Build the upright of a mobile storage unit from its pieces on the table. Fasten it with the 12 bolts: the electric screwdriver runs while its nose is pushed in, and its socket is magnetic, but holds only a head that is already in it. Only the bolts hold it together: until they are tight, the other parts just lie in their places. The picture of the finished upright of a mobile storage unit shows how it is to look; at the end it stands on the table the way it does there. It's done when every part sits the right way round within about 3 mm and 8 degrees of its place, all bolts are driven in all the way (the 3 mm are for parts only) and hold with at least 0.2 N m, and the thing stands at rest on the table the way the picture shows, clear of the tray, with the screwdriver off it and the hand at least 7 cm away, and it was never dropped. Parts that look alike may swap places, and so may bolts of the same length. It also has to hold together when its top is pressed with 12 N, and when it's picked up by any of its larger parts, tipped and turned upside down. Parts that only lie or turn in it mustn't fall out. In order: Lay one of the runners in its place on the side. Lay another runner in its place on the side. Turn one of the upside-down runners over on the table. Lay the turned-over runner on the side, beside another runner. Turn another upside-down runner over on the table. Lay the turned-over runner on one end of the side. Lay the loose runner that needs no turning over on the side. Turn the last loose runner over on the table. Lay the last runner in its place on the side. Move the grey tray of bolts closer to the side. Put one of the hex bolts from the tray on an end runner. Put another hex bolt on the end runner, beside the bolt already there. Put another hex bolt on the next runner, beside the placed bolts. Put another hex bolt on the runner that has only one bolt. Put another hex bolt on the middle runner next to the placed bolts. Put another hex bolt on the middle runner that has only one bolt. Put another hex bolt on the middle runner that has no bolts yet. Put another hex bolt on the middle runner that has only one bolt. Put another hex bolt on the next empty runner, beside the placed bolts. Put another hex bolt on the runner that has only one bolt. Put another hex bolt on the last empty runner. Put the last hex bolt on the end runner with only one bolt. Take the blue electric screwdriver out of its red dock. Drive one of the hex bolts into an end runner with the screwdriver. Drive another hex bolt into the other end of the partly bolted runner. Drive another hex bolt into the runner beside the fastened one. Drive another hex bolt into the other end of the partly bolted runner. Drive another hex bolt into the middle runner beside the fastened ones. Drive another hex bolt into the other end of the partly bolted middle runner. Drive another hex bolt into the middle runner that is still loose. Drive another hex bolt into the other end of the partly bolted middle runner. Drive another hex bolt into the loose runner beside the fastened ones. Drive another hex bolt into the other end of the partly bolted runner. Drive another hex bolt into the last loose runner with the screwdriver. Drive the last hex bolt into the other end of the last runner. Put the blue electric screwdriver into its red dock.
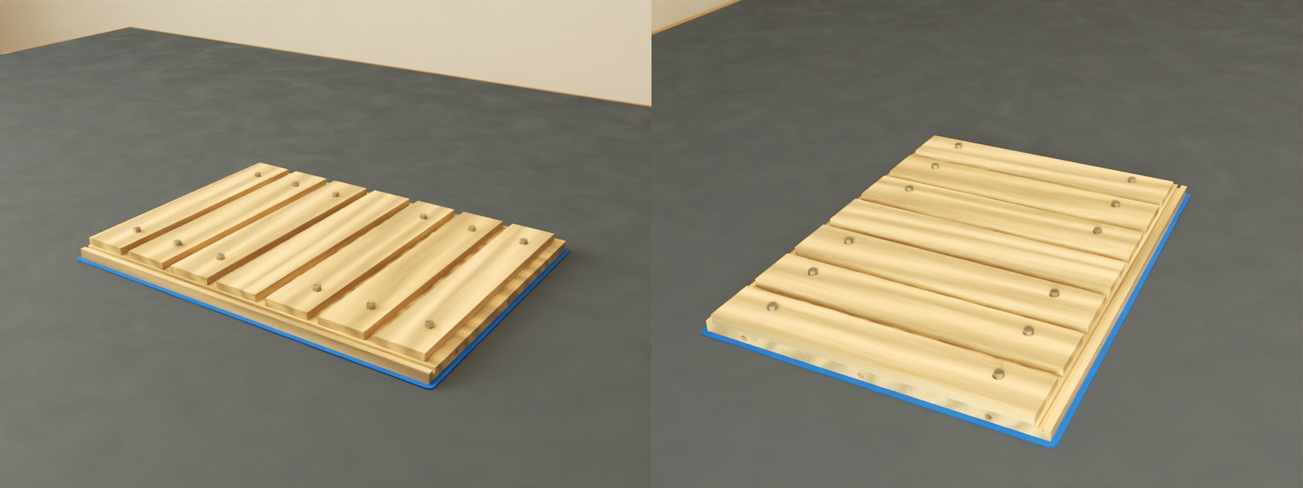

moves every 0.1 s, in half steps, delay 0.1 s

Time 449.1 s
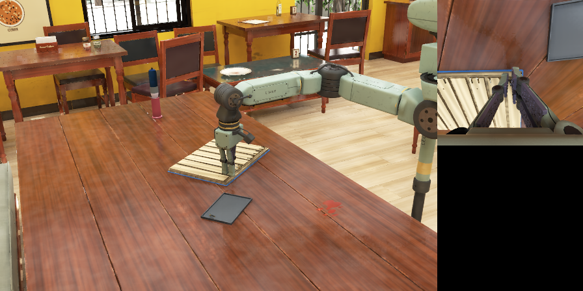C523 R503659576498600506446504416006e588599607

hold
hold
hold
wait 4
R500500500500498500500
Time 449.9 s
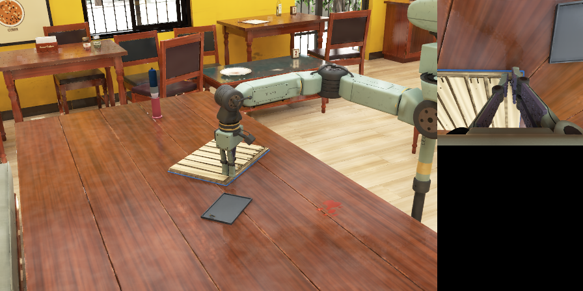C523 R503660576498600506447504415006e588599607

hold
hold
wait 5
R500504500
R500510500
